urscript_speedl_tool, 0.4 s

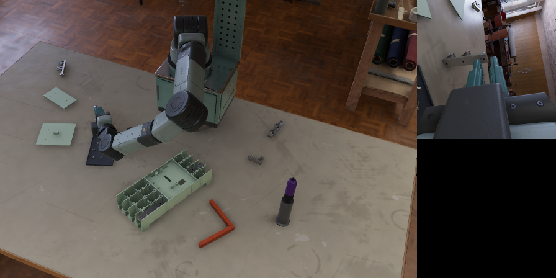R -356 1246 1334, -37 15 92, 2 -99 17, 14. Camera 1347, 3 72 70, 100 -4 0

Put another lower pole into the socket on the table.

speedl(in_tool([0.002, -0.023, 0.032, -0.41, 0.08, -0.16]), a=5)
rq_move(216)
